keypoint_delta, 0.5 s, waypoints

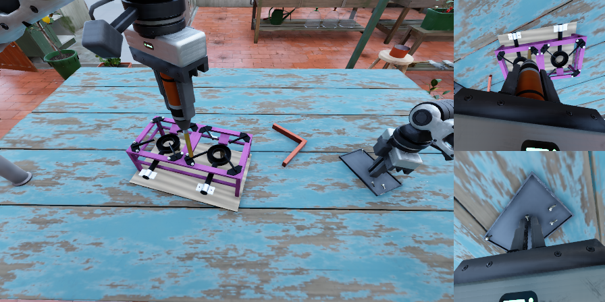R 437 455 304, 0 100 0, -27 0 -96, 8. L -83 197 268, 0 100 0, -79 0 61, 34. Base. Head 0 50. Camera 470, 0 77 64, 100 0 0

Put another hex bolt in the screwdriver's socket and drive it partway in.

R500500500498501492502501507 L500499501508500492493500504 B500500500
